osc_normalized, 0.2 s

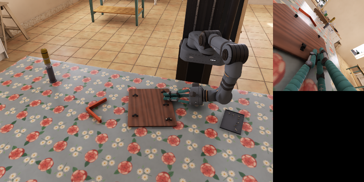R 468 -118 27, 1 -97 -23, 0 -23 97, 14. Base. Camera 1396 16 766, -76 -25 -60, -31 95 -1

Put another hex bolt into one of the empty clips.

[0.002, 0.009, 0.057, 0.000, 0.000, 0.000, 0.77, 0.000, 0.000, 0.000]
